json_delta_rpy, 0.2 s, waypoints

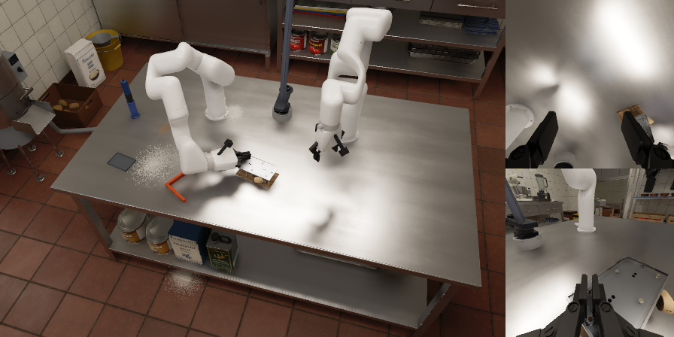R 382 -77 839, -58 80 -17, 81 59 0, 6. L 400 271 971, 0 0 -100, 77 -64 0, 84. Camera 1519 353 2156, -62 -22 -76, -28 96 -4

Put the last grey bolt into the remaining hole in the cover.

{"right": {"position": {"x": -0.2, "y": -0.9, "z": -1.0}, "grip": 0.00}, "left": {"position": {"x": 0.0, "y": -0.1, "z": -0.2}}}
